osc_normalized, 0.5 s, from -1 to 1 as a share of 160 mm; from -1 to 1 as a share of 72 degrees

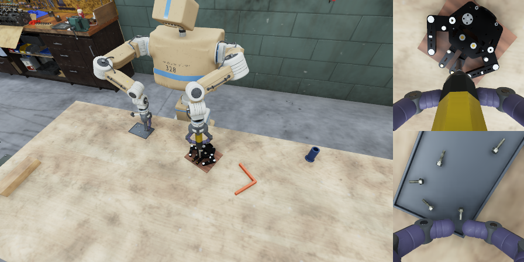R 323 -178 20, 0 0 -100, -97 -25 0, 7, tips 0 -12 130, 0 11 131. L 471 211 159, 1 0 -100, -26 97 0, 28, tips 0 23 130, 0 -21 130. Base. Camera 1049 408 916, -64 -23 -73, -29 96 -5

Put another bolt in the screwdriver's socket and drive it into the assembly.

[0.000, 0.000, 0.000, 0.000, 0.000, 0.000, 0.89, 0.000, 0.000, 0.000, 0.000, 0.000, 0.000, 0.000, 0.007, -0.033, 0.000, 0.000, 0.000, 0.80, 0.000, 0.000, 0.000, 0.000, 0.000, 0.000, 0.000, 0.000, 0.000]
